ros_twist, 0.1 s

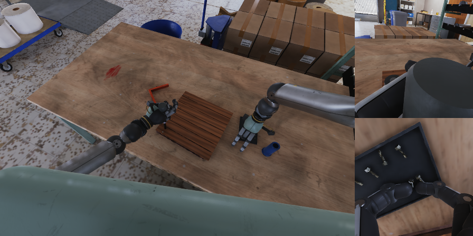R 523 -295 4, -10 7 -99, -86 49 12, 4, tips 0 -12 129, 23 102 129, 0 10 130, -23 101 131. L 553 80 190, 77 -64 2, -64 -77 5, 0, tips 0 -3 137, 23 31 54, 0 16 78, -23 34 49. Base. Camera 121 9 768, 51 7 -86, 14 -99 0

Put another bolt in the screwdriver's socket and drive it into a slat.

right_twist: {linear: {x: -0.003, y: -0.008, z: 0.015}, angular: {x: 0.00, y: 0.00, z: 0.00}}
right_gripper: {position: 0.005}
right_thumb: {thumb_x: 0.000, thumb_y: 0.000, thumb_z: 0.000}
right_index: {index_x: 0.000, index_y: 0.000, index_z: 0.000}
right_middle: {middle_x: 0.000, middle_y: 0.000, middle_z: 0.000}
right_ring: {ring_x: 0.000, ring_y: 0.000, ring_z: 0.000}
left_twist: {linear: {x: 0.000, y: 0.000, z: 0.000}, angular: {x: 0.00, y: 0.00, z: 0.00}}
left_gripper: {position: 0.000}
left_thumb: {thumb_x: 0.000, thumb_y: 0.000, thumb_z: 0.000}
left_index: {index_x: 0.000, index_y: 0.000, index_z: 0.000}
left_middle: {middle_x: 0.000, middle_y: 0.000, middle_z: 0.000}
left_ring: {ring_x: 0.000, ring_y: 0.000, ring_z: 0.000}
cmd_vel: {linear: {x: 0.000, y: 0.000}, angular: {z: 0.00}}
